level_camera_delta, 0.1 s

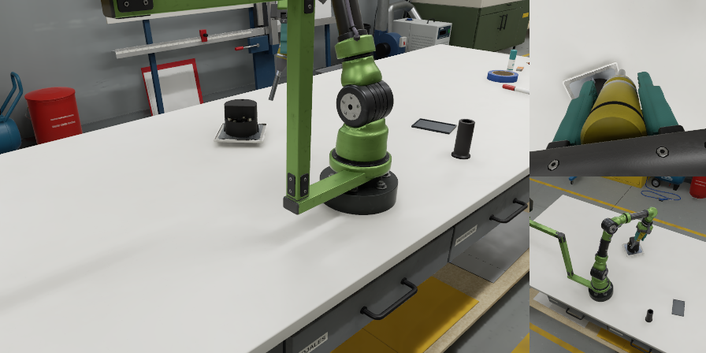R 55 253 1261, -5 95 -30, -15 -31 -94, 41. Camera 1269, -1 44 90, 100 2 0

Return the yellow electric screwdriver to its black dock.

R546499498487513506490
